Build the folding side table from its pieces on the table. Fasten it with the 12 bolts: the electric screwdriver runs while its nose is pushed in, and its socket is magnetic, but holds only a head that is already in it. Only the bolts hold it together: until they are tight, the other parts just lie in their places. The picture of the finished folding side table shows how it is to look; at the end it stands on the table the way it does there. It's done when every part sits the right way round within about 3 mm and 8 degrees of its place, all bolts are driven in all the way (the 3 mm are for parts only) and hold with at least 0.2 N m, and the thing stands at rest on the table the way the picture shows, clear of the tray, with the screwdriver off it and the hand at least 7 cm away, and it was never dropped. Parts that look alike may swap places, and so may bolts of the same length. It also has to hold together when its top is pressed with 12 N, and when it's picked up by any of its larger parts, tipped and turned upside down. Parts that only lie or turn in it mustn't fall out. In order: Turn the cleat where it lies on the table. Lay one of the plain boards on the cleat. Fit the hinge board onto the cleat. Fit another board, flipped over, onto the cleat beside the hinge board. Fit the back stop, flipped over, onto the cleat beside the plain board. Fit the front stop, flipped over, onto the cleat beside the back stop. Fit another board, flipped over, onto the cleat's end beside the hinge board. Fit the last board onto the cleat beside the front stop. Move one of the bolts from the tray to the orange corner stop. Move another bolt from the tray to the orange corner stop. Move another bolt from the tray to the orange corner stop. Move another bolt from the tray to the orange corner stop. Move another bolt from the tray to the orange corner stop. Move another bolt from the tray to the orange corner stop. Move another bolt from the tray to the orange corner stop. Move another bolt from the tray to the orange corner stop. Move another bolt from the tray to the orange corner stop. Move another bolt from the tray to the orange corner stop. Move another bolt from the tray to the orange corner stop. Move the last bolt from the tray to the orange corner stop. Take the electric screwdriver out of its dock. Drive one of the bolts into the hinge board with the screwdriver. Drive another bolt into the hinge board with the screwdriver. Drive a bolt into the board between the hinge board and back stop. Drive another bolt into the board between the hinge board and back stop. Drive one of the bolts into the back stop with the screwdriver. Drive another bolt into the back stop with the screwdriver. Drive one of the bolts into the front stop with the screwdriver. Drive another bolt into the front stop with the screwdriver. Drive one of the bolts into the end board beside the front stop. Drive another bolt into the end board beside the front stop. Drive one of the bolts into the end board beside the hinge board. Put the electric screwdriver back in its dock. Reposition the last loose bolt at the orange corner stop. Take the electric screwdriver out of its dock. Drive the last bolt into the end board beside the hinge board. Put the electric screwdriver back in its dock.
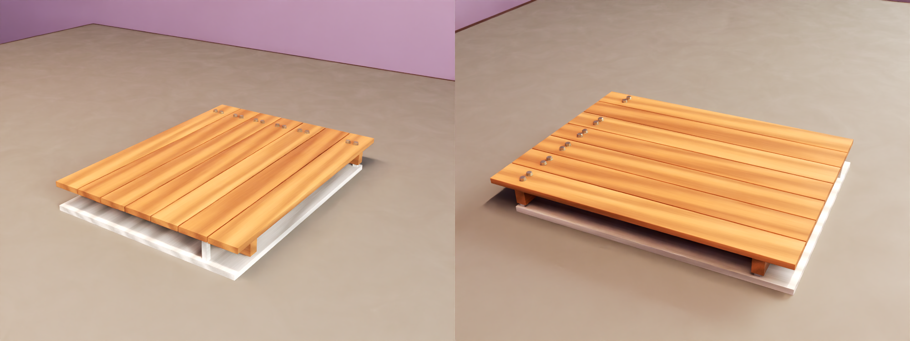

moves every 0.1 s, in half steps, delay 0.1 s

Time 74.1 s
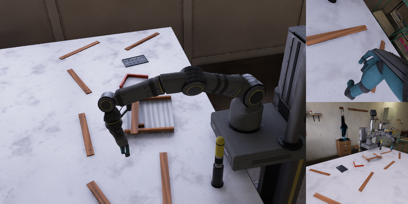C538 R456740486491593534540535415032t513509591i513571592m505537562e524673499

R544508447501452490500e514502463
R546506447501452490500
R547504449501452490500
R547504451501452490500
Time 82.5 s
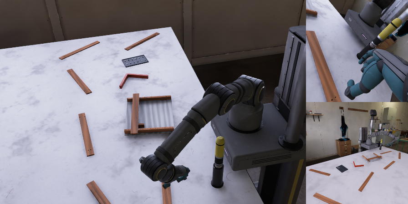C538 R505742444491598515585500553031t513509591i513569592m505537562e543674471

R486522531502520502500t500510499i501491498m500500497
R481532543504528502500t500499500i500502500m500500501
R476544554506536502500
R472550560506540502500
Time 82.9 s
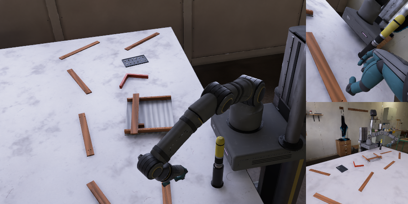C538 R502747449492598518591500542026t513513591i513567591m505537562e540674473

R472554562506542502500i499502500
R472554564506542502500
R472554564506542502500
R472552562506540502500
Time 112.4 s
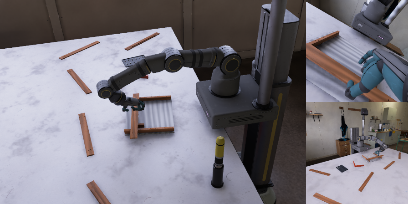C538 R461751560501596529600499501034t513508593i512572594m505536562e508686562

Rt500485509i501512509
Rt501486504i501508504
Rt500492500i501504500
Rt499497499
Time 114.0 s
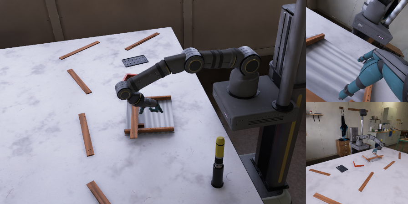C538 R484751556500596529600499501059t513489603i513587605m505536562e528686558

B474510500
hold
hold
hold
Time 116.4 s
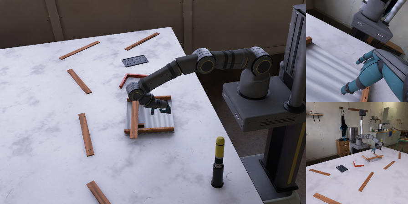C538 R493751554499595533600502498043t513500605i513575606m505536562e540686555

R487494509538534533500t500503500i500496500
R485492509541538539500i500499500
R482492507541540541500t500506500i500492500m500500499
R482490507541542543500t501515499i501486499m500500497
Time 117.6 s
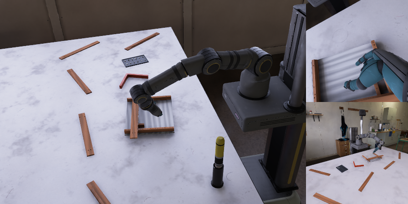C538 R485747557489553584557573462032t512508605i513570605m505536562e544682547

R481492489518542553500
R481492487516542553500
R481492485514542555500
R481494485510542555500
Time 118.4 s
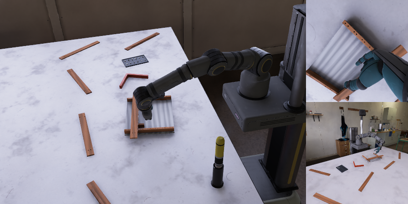C538 R479745553506538592485592463032t512508605i513570605m505536562e549679540

R476504474494542561500
R474506472490542561500
R474506468486540561500
R472506466484540559500e522504470
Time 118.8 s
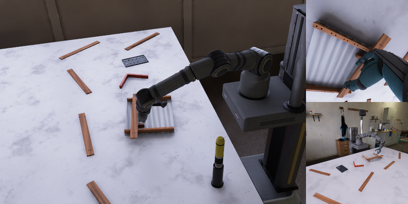C538 R476746549513543589453582468032t512508605i513570605m505536562e551679537

R471504462480538558500
R471504460478538558500
R471502458474536556500
R471500456472536556500
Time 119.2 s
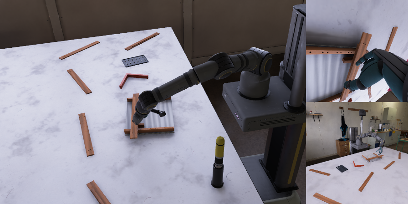C538 R471747542515558580421556474032t512508605i513571605m505536562e555680532

R473496456468534554500
R473494452463534553500
R475490450461532551500
R476490445459530547500
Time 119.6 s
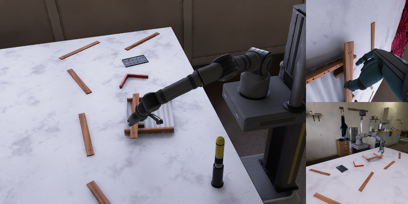C538 R467747534510575566405527483032t512508605i513571605m505536562e558679528

R478490443459528543500
R480490449461526539500
R483490459466520530500
R488492471475514522500
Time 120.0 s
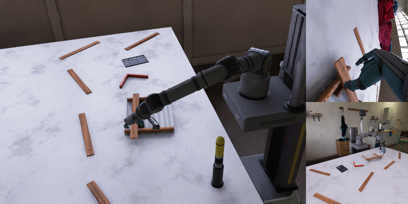C538 R464746526502587550400506493032t513508605i513571605m505536562e561679526

R493496484
hold
hold
hold
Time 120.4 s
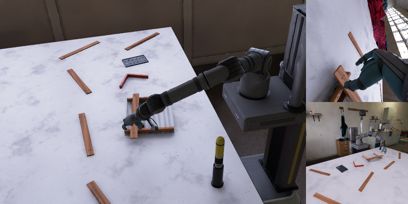C538 R462746522497590543400498498032t513508605i513571605m505536562e562679525

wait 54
R500502502
R500512502498500500500
R500528502
R500546504498500502500
R499558508
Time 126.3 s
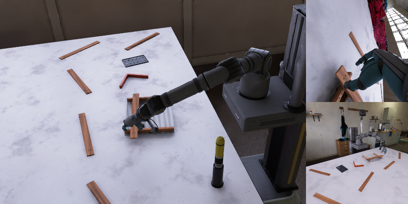C538 R462748522497591542400498497032t513508605i513571605m505536562e562680525

R499556510
R499544512
R499530510
R499518508
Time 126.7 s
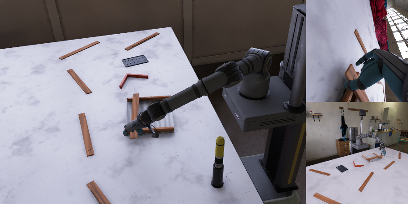C538 R462756524497591542400497498032t513508605i513571605m505536562e561684524

hold
hold
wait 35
Rt500502500i500498500
Rt500508500i500492500
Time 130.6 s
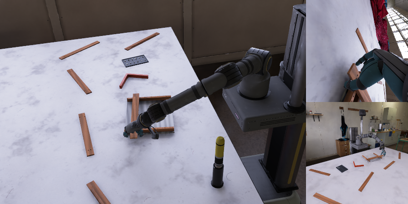C538 R462758524497591542400497497032t513509605i513570605m505536562e561685524

Rt500512500i500488500
Rt500511500i500488500
Rt500505500i500497500
Rt500504499i500496499m500500499
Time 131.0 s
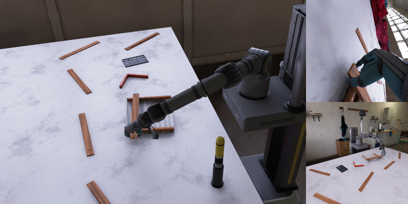C538 R462758524497591542400497497017t513519605i513560605m505536561e561685524

Rt501508498i501491498m500500497
hold
Rt500509498i501490498m500500497
Rm500500497
hold
Rt501509498m500500497
hold
Rm500500498
Rm500500498
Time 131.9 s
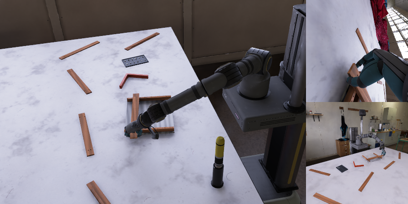C538 R462758524497591542400497497016t513519604i513559605m505537555e561685524

Rm500501498
hold
Rm500501499
R500496502
R498484502
R498466506
R499436510
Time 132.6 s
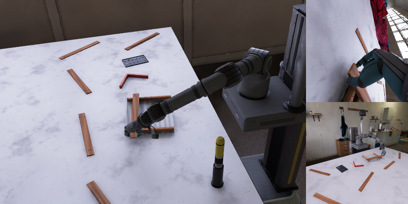C538 R462757524497591542400497497017t513519604i513559605m505538553e561685524

R499408516500500498500
R499386520t500509498
R500376528
R500372536502500500500
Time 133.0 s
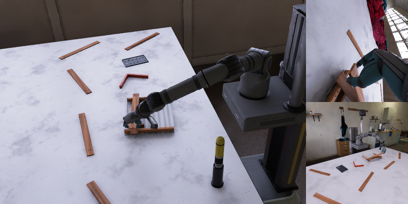C538 R462744526497591542400498497017t513519604i512559605m505538553e562678526

R501374544
R500376554
R498380560e514442535
R497384570
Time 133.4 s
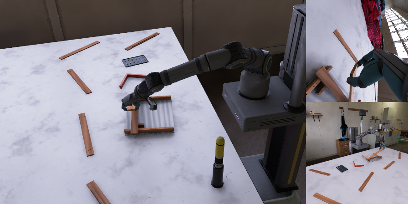C538 R462725533497590542400498497017t512519604i512559605m505538553e565667530

R497390578
R498396586
R496402592
R495408601
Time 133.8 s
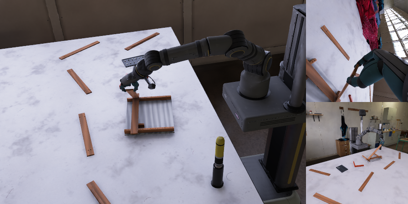C538 R461706546497590542400498497017t512519604i512559605m505538553e567656539

R493414607502500500500
R494422615
R496432619
R498442620
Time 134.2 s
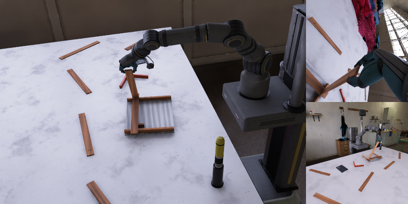C538 R461693563497590543400498497017t512519604i512559605m505538553e566651547

R500450622
R498454622
R498456622502500500500
R504460618
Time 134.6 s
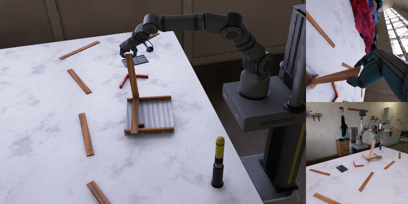C538 R461687579497590543400498497017t512519604i512559605m505538553e566648554

R516468615502498498500
R534482610500494498500i501490498
R547496601500492498500
R548502581500492498500
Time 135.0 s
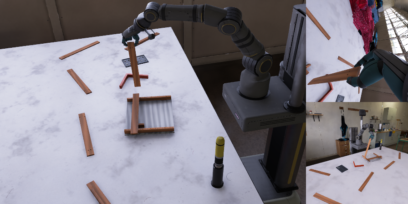C538 R464682599497590543400499495017t512519604i512559605m505538553e567645563

R538504560
R522504535i502490498
hold
R502500506500500498500
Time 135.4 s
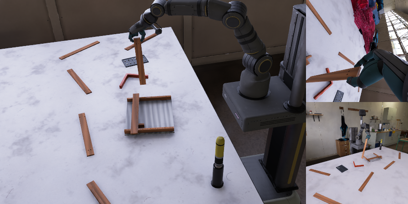C538 R469683606496590543400499492017t512519604i513559605m505538553e571642566

hold
hold
R500500500
hold
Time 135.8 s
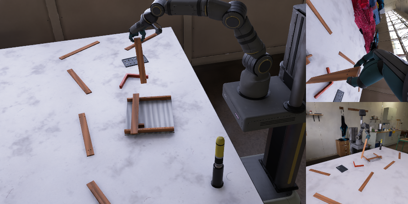C538 R469683606497590543400500492017t512519604i513559605m505538553e571642567

hold
hold
hold
hold
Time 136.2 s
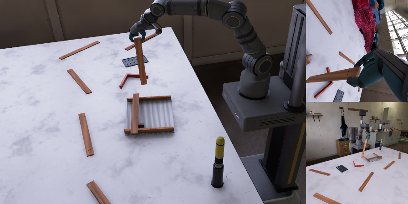C538 R469683606497590543400500493017t512519604i513559605m505538553e571642567

hold
hold
hold
hold
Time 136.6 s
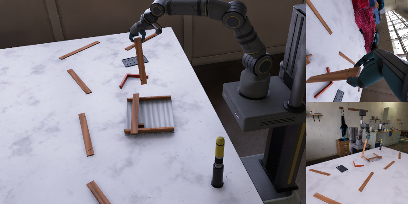C538 R469683606497590543400500493017t512519604i513559605m505538553e571642567

hold
hold
hold
hold
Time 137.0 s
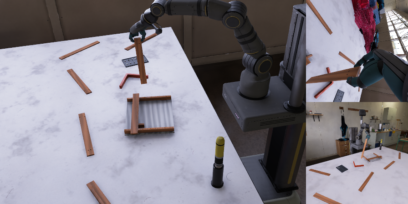C538 R469683606497590543400500493017t512519604i513559605m505538553e571642567

hold
hold
hold
hold
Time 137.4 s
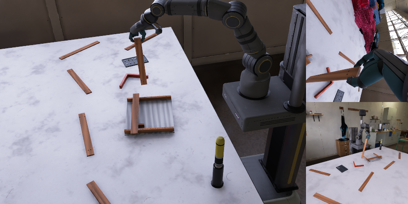C538 R469683606497590543400500493017t512519604i513559605m505538553e571642567

hold
Rt501509499
hold
hold
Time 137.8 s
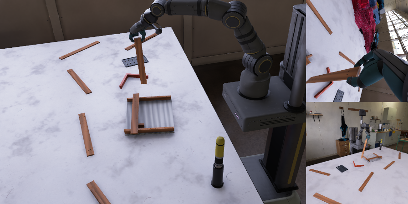C538 R469683606497590543400500493017t512519605i513559605m505538553e571642567

Rt501510498
hold
hold
Rt501509498
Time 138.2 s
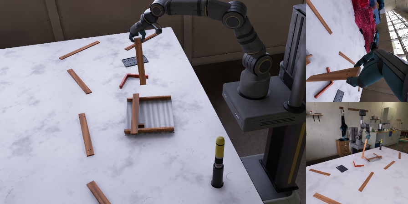C538 R469683606497590543400500493017t513519605i513559605m505538553e571642567

hold
hold
hold
hold
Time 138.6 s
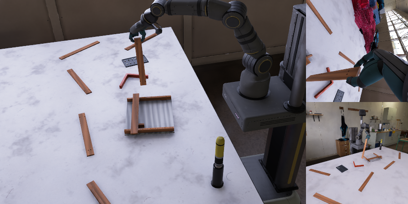C538 R469683606497590543400500493017t513518605i513559605m505538553e571642567

hold
hold
hold
hold
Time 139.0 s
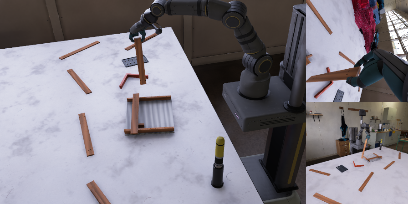C538 R469683606497590543400500493017t513518605i513559605m505538553e571642567

hold
hold
hold
hold
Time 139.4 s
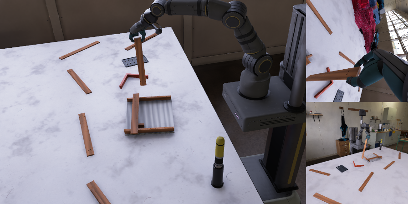C538 R469683606497590543400500493017t513518605i513559605m505538553e571642567

hold
R492500501
R480500499500502502500
R462502499500506502500e461526489
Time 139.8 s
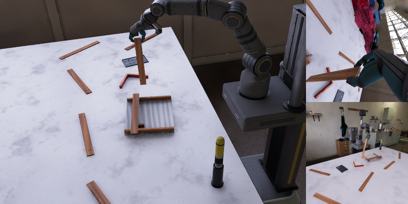C538 R469683606497590543400500493017t513518605i513559605m505538553e571642567

R444502496500510504500
R429504495500512504500
R423504493500512504500
R427510493500512504500
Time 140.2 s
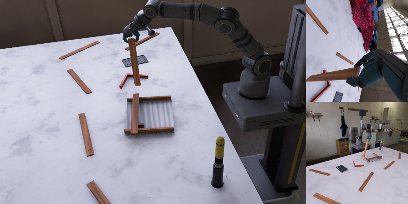C538 R459683605498590543400499498017t513518605i513559605m505538553e560650565

R437518492500510504500
R453528493
R472536494500504502500
R487534487
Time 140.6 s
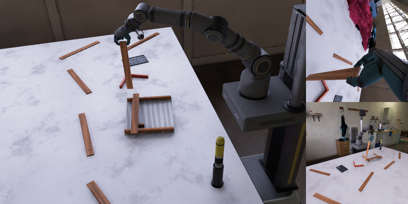C538 R451686604499590544400497503017t513518605i513559605m505538553e553656566

R498528474
R503518450
R503512426
R501512404498498500500
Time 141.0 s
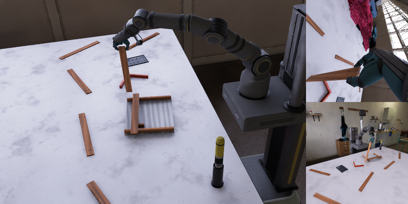C538 R451691598499590544400497503017t513518605i513559605m505538553e553657562

R499518390
R498526382
R498534382498498500500
R498540384
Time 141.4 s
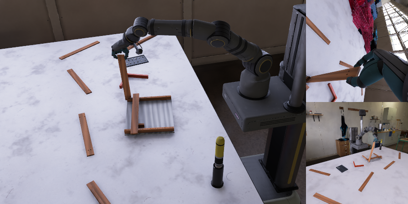C538 R450694583498590543400497503017t513518605i513559605m505538553e555657557

R498546388496498500500
R499554390496498498500
R499562394
R499568400498496496500
